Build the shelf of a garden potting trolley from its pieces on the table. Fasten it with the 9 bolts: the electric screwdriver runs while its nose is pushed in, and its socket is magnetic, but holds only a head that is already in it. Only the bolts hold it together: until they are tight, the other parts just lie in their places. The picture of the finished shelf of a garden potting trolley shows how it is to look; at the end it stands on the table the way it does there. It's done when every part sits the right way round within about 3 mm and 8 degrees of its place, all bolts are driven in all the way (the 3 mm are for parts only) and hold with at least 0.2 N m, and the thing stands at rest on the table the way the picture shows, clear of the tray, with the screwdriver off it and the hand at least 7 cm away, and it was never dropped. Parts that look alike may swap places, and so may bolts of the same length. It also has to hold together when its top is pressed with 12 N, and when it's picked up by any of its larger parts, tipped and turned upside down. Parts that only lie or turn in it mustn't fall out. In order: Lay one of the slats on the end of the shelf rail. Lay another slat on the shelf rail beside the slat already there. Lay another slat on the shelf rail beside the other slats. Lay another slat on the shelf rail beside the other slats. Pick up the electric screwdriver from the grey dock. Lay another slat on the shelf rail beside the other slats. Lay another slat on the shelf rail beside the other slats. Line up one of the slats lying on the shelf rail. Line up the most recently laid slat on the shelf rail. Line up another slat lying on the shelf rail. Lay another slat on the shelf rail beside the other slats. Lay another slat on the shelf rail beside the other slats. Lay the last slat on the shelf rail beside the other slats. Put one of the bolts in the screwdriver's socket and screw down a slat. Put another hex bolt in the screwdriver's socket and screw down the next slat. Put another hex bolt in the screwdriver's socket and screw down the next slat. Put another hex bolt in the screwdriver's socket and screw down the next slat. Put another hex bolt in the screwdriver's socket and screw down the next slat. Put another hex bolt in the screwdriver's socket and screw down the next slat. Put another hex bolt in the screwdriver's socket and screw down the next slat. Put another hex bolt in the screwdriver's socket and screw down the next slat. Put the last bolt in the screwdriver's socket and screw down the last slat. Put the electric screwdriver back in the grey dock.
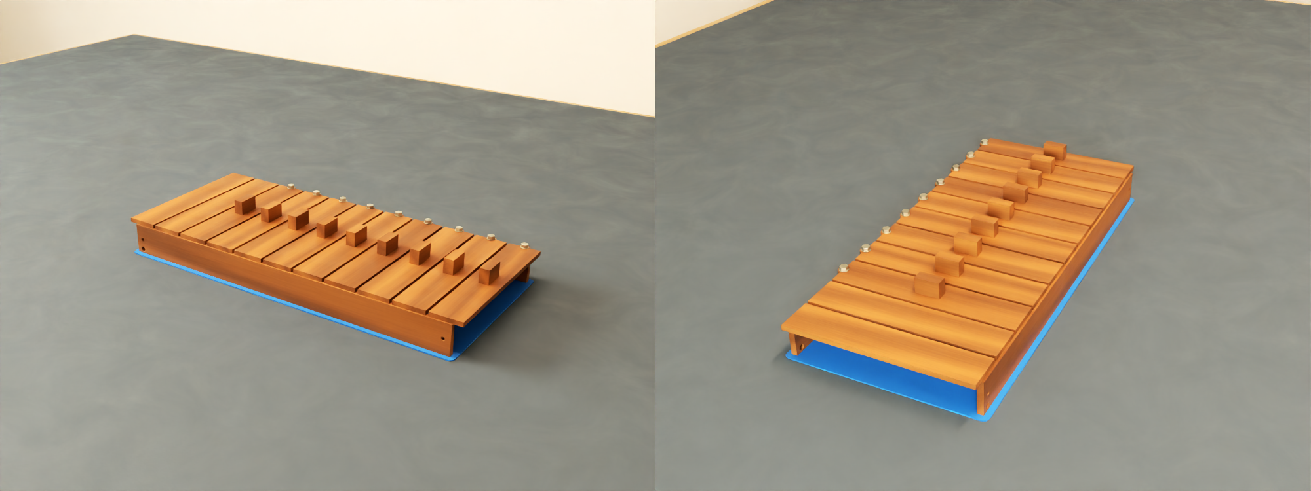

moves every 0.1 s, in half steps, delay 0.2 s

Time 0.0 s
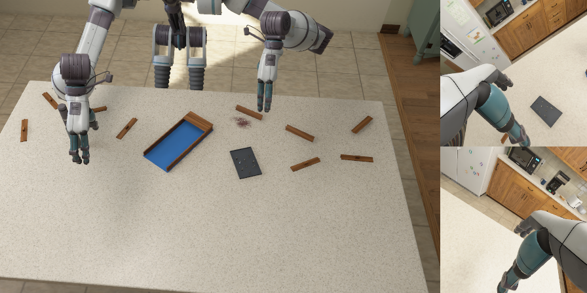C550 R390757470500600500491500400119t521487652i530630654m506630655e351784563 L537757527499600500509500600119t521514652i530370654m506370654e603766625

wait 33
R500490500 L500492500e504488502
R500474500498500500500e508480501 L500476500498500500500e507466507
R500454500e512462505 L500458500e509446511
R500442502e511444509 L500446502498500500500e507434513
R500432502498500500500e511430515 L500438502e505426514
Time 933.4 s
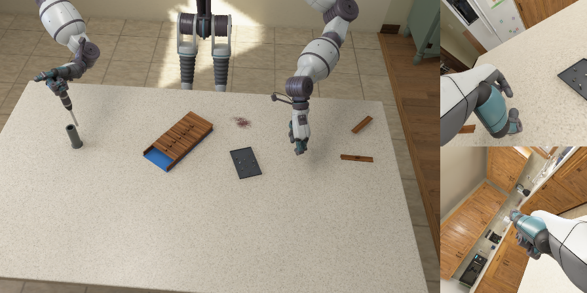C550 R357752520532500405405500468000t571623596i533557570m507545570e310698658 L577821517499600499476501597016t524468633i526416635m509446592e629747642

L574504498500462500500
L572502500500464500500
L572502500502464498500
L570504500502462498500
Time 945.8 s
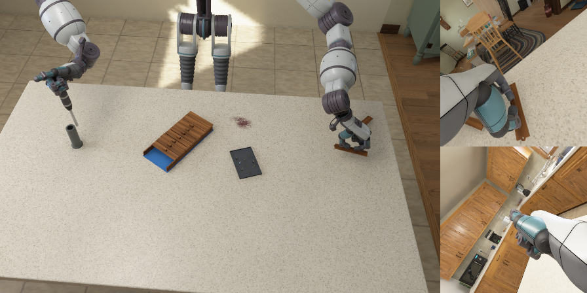C550 R357752520532500405405500468000t571623596i533557570m507545570e310698658 L632825518500600500404500526005t524461633i527428635m509444578e624752639

L426498500498538502500
L426498500500538502500
L428496500500538502500
R500498500 L428498500500538502500e508490505
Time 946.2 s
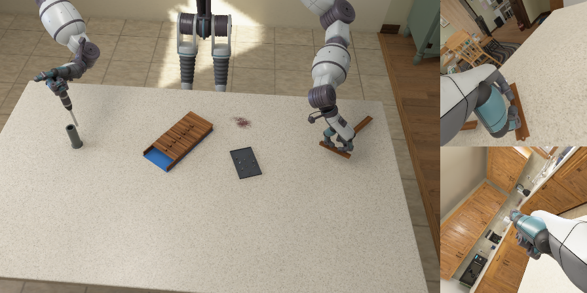C550 R357752520532500405405500468000t571623596i533557570m507545570e310698658 L616825518500600500415500552005t524461633i527428635m509444578e626751642

L428498498500538502500
L427496496498538502500t501495499
L426498498498538502500
L426498500500538502500
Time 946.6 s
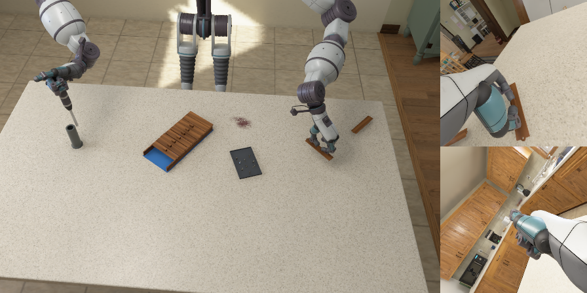C550 R357751520532500405405500468000t571623596i533557570m507545570e310698658 L600824518500600500433500574005t524461633i527428635m509444578e627750643

L424498500500538502500e501494492
L424498500500538502500
L428500500500538502500
L428496498498538502500
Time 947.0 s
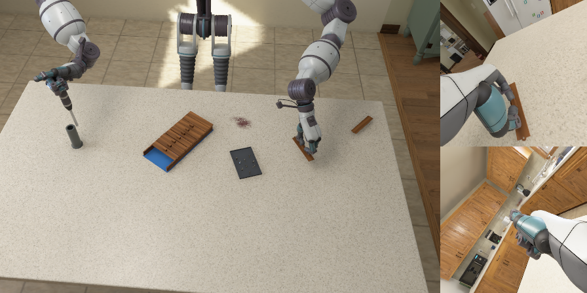C550 R357751520532500405405500468000t571623596i533557570m507545570e310698658 L583824517500600500457500590005t524461633i527428635m509444578e627749642

L428496498498538502500
L426498500500538502500
L426498500500538502500
L428496498500538502500
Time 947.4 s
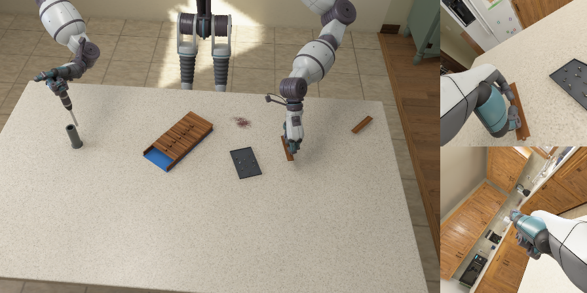C550 R357751520532500405405500468000t571623596i533557570m507545570e310698658 L567823517500600499485501599005t524461633i527428635m509444578e626750640

L428496498500538502500e490496473
L426498498500536502500
L426498500500536502500
L426498500500538502500
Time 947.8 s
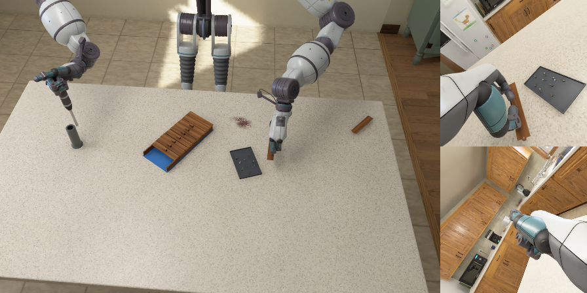C550 R357751520532500405405500468000t571623596i533557570m507545570e310698658 L551823517500600499514501599005t524461633i527428635m509444578e624750635

L428496498500538502500
L426498498500538502500
L426498498500538500500
L428496498500538500500
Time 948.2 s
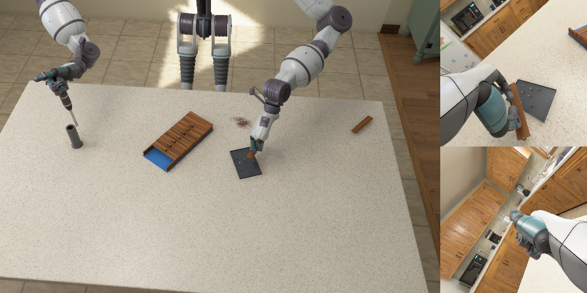C550 R357751520532500405405500468000t571623596i533557570m507545570e310698658 L534822517499600499541501591005t524461633i527428635m509444578e619751628

L428496498500538502500
L428498498500538502500
L426498498500538502500e464500451
L426498498500538500500
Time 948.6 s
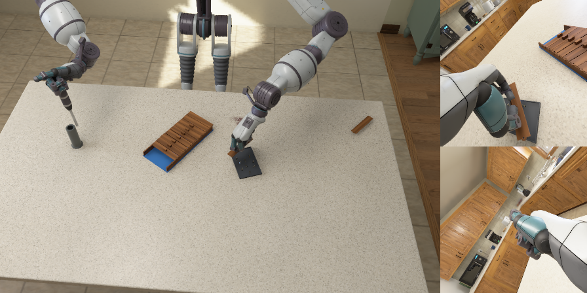C550 R357751520532500405405500468000t571623596i533557570m507545570e310698658 L518822517499600499565501576005t524461633i527428635m509444578e613752619

L426498498500538500500
L424498498502536502500
L426498498502536502500
L426498500500538500500
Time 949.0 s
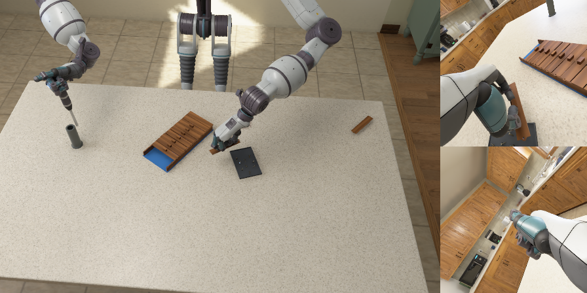C550 R357751520532500405405500468000t571623596i533557570m507545570e310698658 L502822517499600499584501554005t524461633i527428635m509444578e604753609

L426496498500538500500
L426496498500538500500
L426498498500538500500
L426498500500536500500
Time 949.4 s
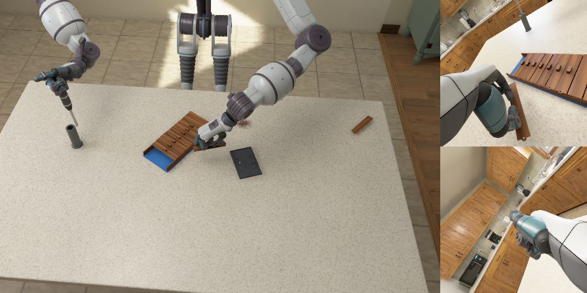C550 R357751520532500405405500468000t571623596i533557570m507545570e310698658 L485821516499600499596502528005t524461633i527428635m509444578e592754599

L426496498500536500500
L426498500500538500500e420492457
L426498500500538500500
L426496498500538500500
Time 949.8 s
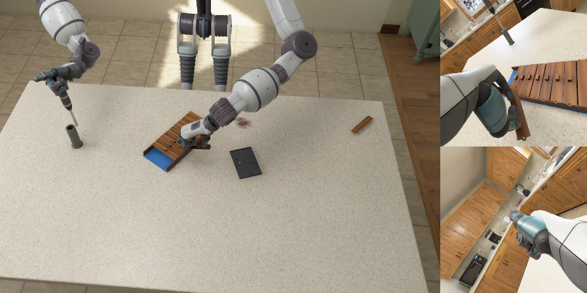C550 R357751520532500405405500468000t571623596i533557570m507545570e310698658 L469821516498600499600502500005t524461633i527428635m509444578e576755590

L426498500500538498500
L426498500500536498500
L426496500500536500500
L428500502500536500500
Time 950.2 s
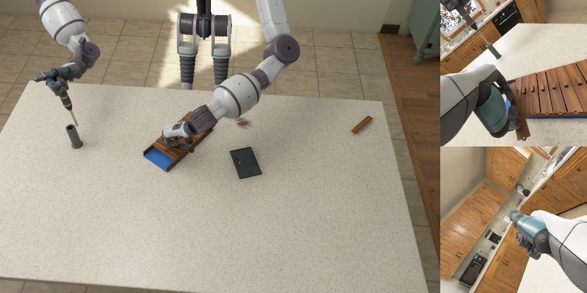C550 R357752520532500405405500468000t571623596i533557570m507545570e310698658 L453821516498600500596502470005t524461633i527428635m509444578e557754582

L440508499500530498500
L454520498500522498500
L474534498498514500500e447494494
L490542501498506500500
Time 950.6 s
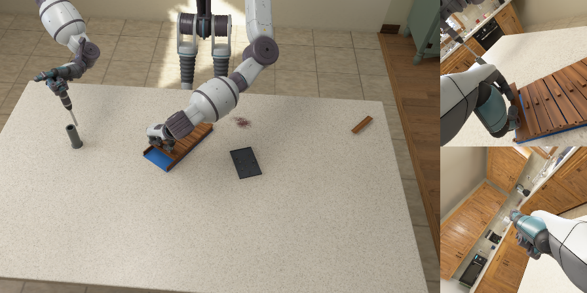C550 R356751520532500405405500468000t571623596i533557570m507545570e310698658 L437821516498600501585502447005t524461633i527428635m509444578e535750576

L500536500
L500524502
L502510500
hold
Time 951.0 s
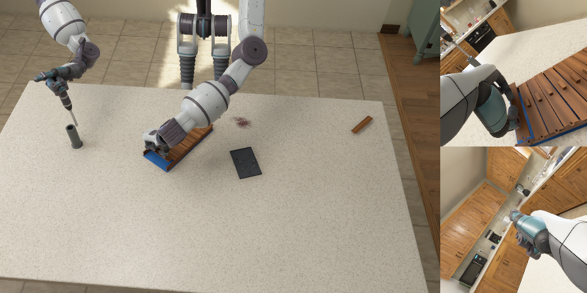C550 R357752520532500405405500468000t571623596i533557570m507545570e310698658 L434829516498600500581502441005t524461633i527428635m509444578e527751576

L500500500
hold
hold
hold
hold
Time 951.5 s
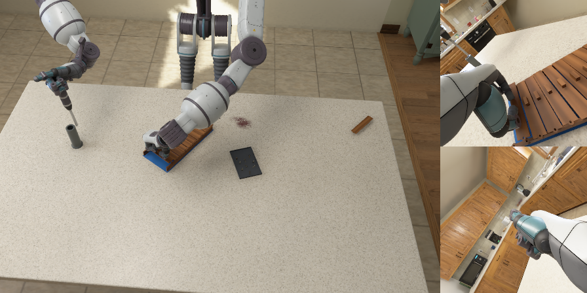C550 R357751520532500405405500468000t571623596i533557570m507545570e310698658 L434831516498600500581502442005t524461633i527428635m509444578e526751577

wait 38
Lt502494498
hold
hold
Li501505498
hold
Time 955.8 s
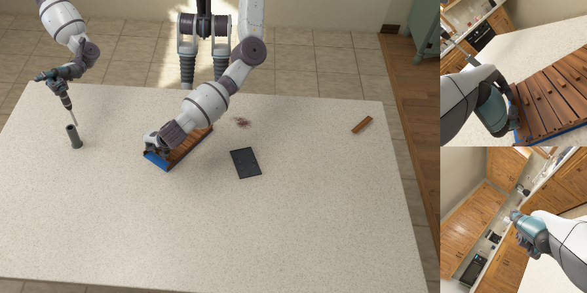C550 R357751520532500405405500468000t571623596i533557570m507545570e310698658 L434830516498600500581502442004t525461633i527428635m509444578e526751577

hold
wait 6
Lt500495498
hold
hold
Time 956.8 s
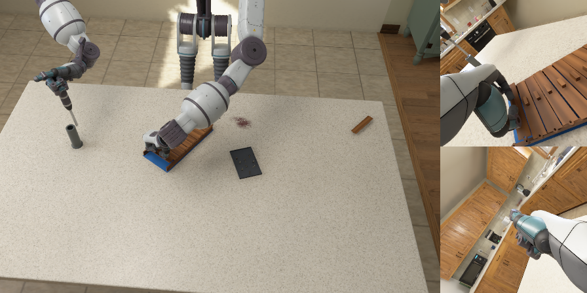C550 R357751520532500405405500468000t571623596i533557570m507545570e310698658 L434830516498600500581502442004t525461633i527428636m509444578e526751577

hold
Li501505497
hold
hold
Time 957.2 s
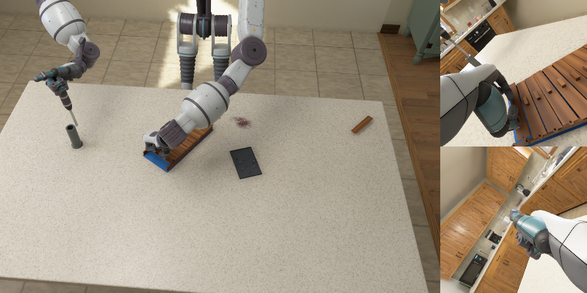C550 R357751520532500405405500468000t571623596i533557570m507545570e310698658 L434830516498600500581502442004t524461633i527428636m509444578e526751577

hold
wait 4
L500500500500498498500
L502502498500496496500
L502506496
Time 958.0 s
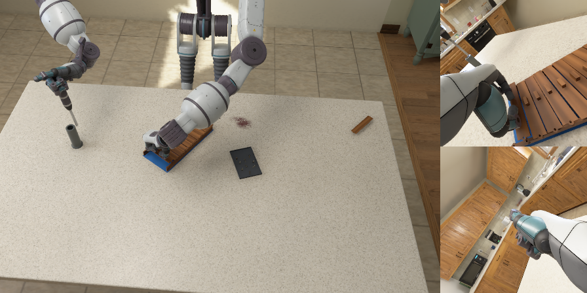C550 R357751520532500405405500468000t571623596i533557570m507545570e310698658 L434830516498600500581501442004t524461633i527428635m509444578e526751577

L502508498500498498500
L500508500
L500508500
L500504500498500500500
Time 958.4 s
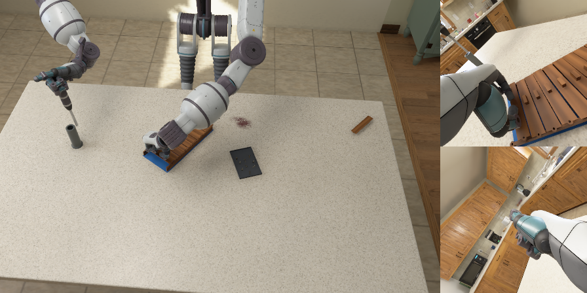C550 R356752520532500405405500468000t571623596i533557570m507545570e310698658 L434832516500600500582500443004t524461633i527428635m509444578e526751577

hold
hold
hold
hold
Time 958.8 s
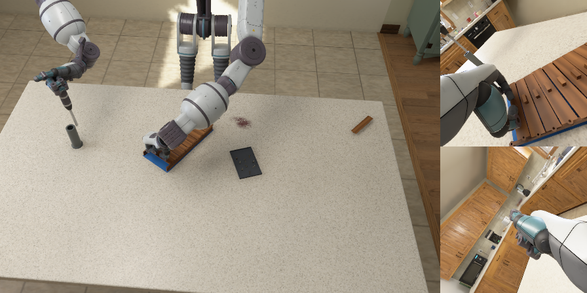C550 R357751521532500405405500468000t571623596i533557570m507545570e310698658 L434832516500600499583499444004t524461633i527428635m509444578e526751577

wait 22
Li500504498
hold
hold
hold
Li501505498
hold
hold
hold
Lt501495498
hold
hold
hold
hold
hold
hold
hold
hold
hold
hold
hold
hold
hold
hold
hold
hold
hold
hold
L500498500
L502496500
hold
L502498498
hold
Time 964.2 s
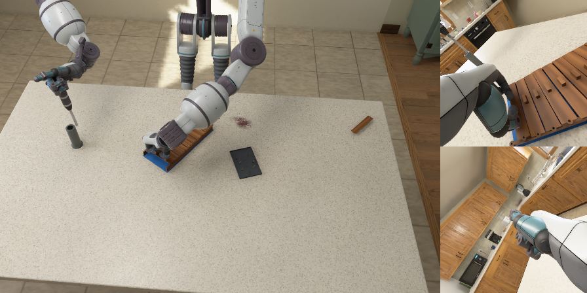C550 R356751520532500405405500468000t571623596i533557570m507545570e310698658 L434832515500600499583499444004t524461633i527427635m509444578e526751577

L502500500
L502504500
L500504500
hold
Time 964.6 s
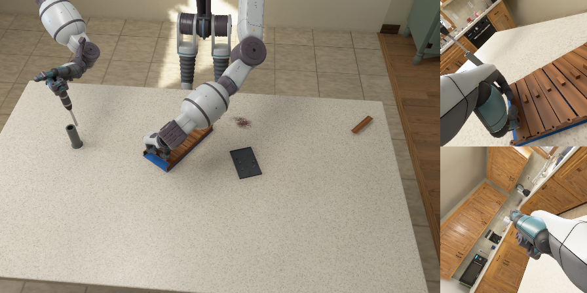C550 R356751520532500405405500468000t571623596i533557570m507545570e310698658 L435832515500600499582499443004t524461633i527427635m509444578e526751577

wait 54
Lt500498499i500502499
Lt500501500i500501500
Li500499500
hold
Lt500501500i500499500
Lt500502500i500498500
Lt500506502i499493500m500500502
Lt500508501i498489499m500501507
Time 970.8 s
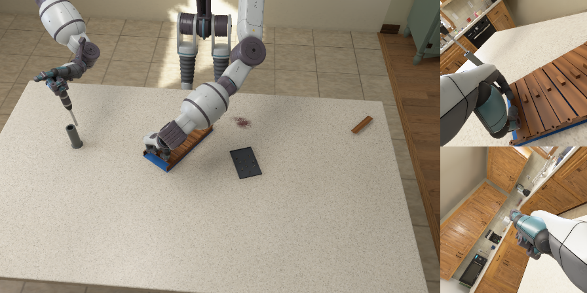C550 R357751520532500405405500468000t571623596i533557570m507545570e310698658 L434832515500600499583499443007t524463633i527426635m509444578e526751577

Lt500505500i499492500
Lt500500499m500500507
Lm500500507
Lm499500507
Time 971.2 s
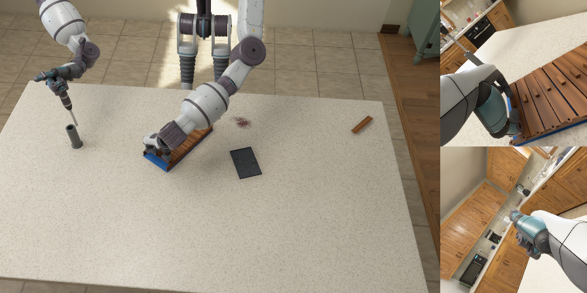C550 R357751520532500405405500468000t571623596i533557570m507545570e310698658 L434832515500600499583499444019t524470634i526416635m509445585e526751577

L500498500
L500492500m500500502
L500480500
L502468500
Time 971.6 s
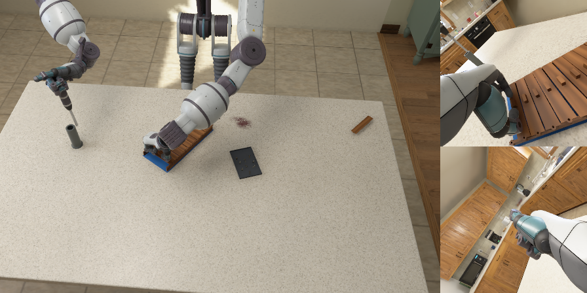C550 R357752520532500405405500468000t571623596i533557570m507545570e310698658 L434832515500600499583499443017t524468633i526416635m508445592e526751577

L502466502
L502472502
L500482502
hold
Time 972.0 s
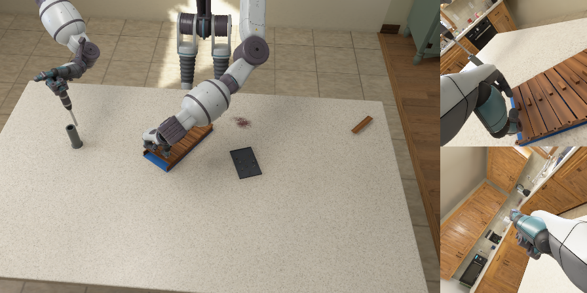C550 R357751520532500405405500468000t571623596i533557570m507545570e310698658 L435826515500600499583499444017t524468633i526416635m509445593e528750576

L498498500
hold
hold
hold
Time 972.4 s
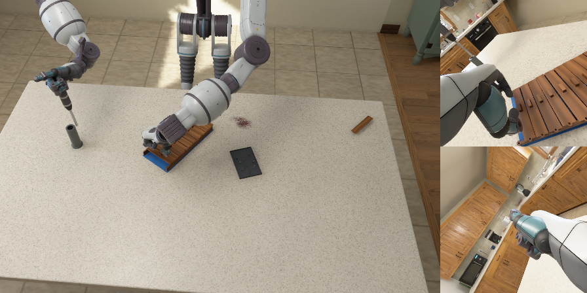C550 R357752520532500405405500468000t571623596i533557570m507545570e310698658 L434824515500600499582499443017t524468633i526416635m509445593e529749576

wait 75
L504490500
L512468501500498500500e525488492
L532458503502494500500
L567472508502490500500
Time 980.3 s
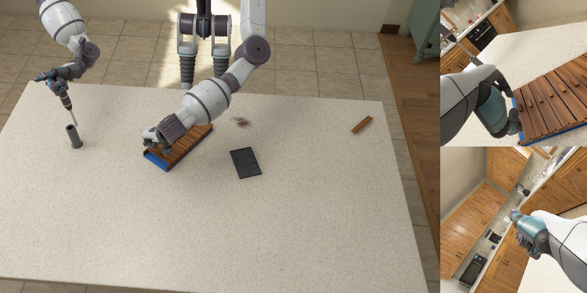C550 R356752520532500405405500468000t571623596i533557570m507545570e310698658 L435823515500600499583499444017t524468633i526416635m509445593e530749575

L594496516504484502500
L604504515504482502500e613518527
L604502515504482502500
L602502515504482502500
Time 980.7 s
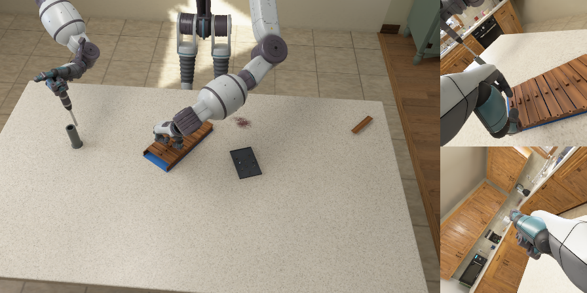C550 R356752521532500405405500468000t571623596i533557570m507545570e310698658 L450818518500600501588500452017t524468633i526416635m509445593e546750577

L602504517506482501500
L602500517506484499500e594498538
L602500517504484500500
L604500517504482502500
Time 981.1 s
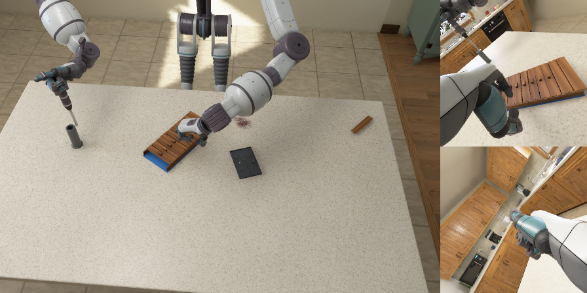C550 R356751520532500405405500468000t571623596i533557570m507545570e310698658 L472818521499600503593502464017t524468633i526416635m509445593e569752585

L604504519504482502500
L602502517504482500500e582486547
L600502518504484500500
L602504517504484502500
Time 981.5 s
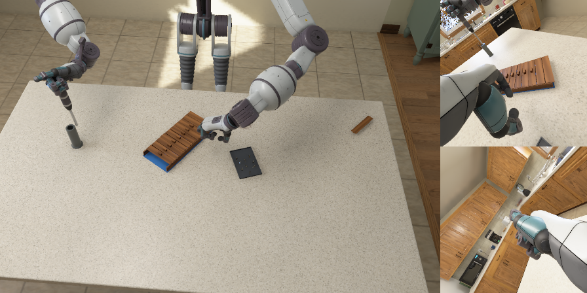C550 R357751520532500405405500468000t571623596i533557570m507545570e310698658 L495818525498600505597503477017t524468633i526416635m509445593e589751595

L604506517504482502500
L604502517504482500500e569476552
L602502517504482500500
L602502517504484502500
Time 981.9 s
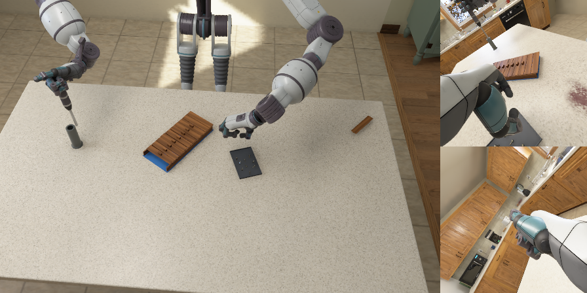C550 R356752520532500405405500468000t571623596i533557570m507545570e310698658 L517819529497600507599504490017t524468633i526416635m509445593e606748606

L602502517504484502500
L602500517504482500500
L602502517504482500500e550464548
L604502517504482500500
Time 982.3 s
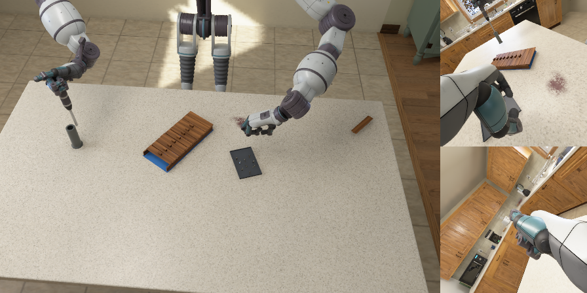C550 R357752520532500405405500468000t571623596i533557570m507545570e310698658 L539819533495599510600504503017t524468633i526416635m509445593e619743618

L604502515504482500500
L602504515504482500500
L602502515502484500500
L604500515502484500500
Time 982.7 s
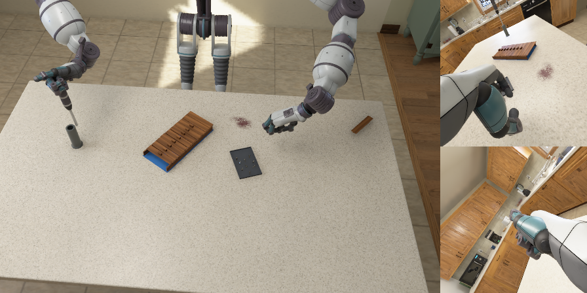C550 R357752520532500405405500468000t571623596i533557570m507545570e310698658 L561820536494599512598504517017t524468633i526416635m509445593e629735628

L604502517504482500500e529464536
L604502517504482502500
L604502515502482502500
L602504517504482500500
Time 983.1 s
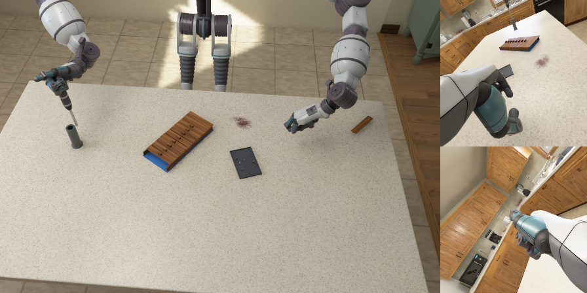C550 R357751520532500405405500468000t571623596i533557570m507545570e310698658 L584820540492599513595504530017t524468633i526416635m509445593e636729637

L602502515504482500500
L600502516502484500500
L602502517502484500500e513474517
L602502519504482500500
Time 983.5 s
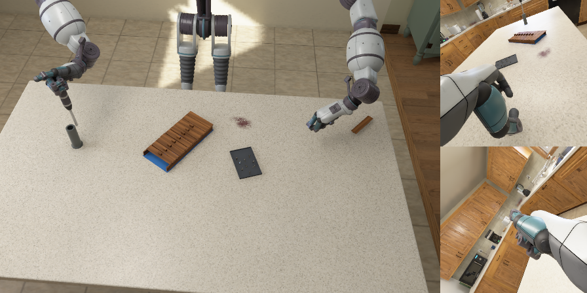C550 R357751520532500405405500468000t571623596i533557570m507545570e310698658 L606820543489598514590504543017t524468633i526416635m509445593e640723644

L604500517504482498500
L602502517504482500500
L602502517504482500500
L602502515502482500500
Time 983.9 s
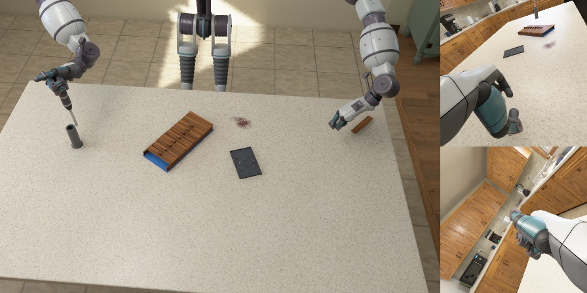C550 R357751520532500405405500468000t571623596i533557570m507545570e310698658 L628821547487598515584503554017t524468633i526416635m509445593e642719647

L602504517504484498500
L602504517504484498500
L594506514502484500500e493512483
L575520514502486500500
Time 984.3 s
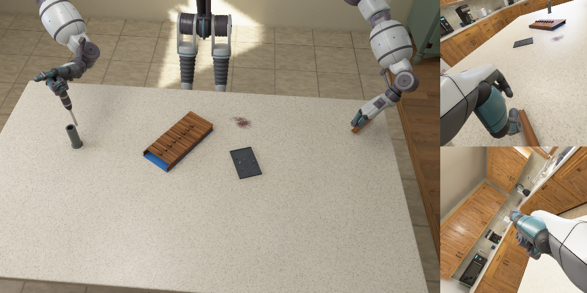C550 R357751520532500405405500468000t571623596i533557570m507545570e310698658 L651821551485598515576502565017t524468633i526416635m509445593e642720648

L551530508502492498500
L524536504502496498500
L506532499
L498518500
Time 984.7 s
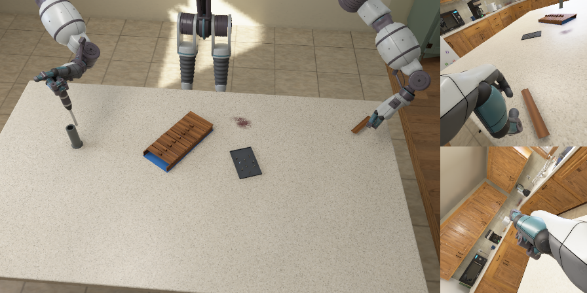C550 R357751520532500405405500468000t571623596i533557570m507545570e310698658 L665825553483597515570502571017t524468633i526416635m509445593e639725643

hold
hold
hold
hold
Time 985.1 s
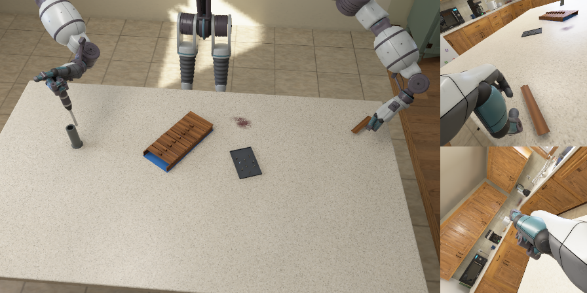C550 R356751520532500405405500468000t571623596i533557570m507545570e310698658 L665829553483597515570501572017t524468633i526416635m509445593e638728641

hold
hold
L500500500
hold
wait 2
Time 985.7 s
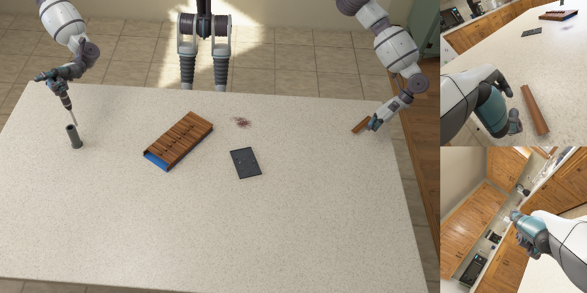C550 R357751520532500405405500468000t571623596i533557570m507545570e310698658 L665829553483597515570501571017t524468633i526416635m509445593e638728641

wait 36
L500502502
L495510508500502500500
L491518513
L491528513
L495532508
L496538504
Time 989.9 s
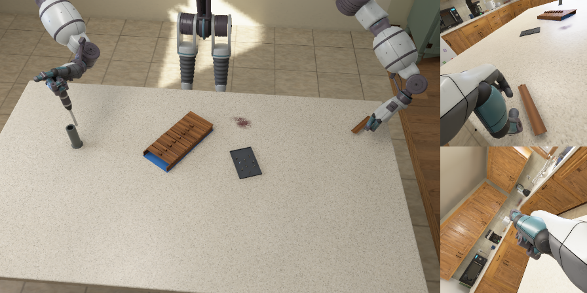C550 R357752520532500405405500468000t571623596i533557570m507545570e310698658 L664831555484597515571501571017t524468633i526416635m509445593e638729643

L496536502
L494524504
L493510507
L495498508
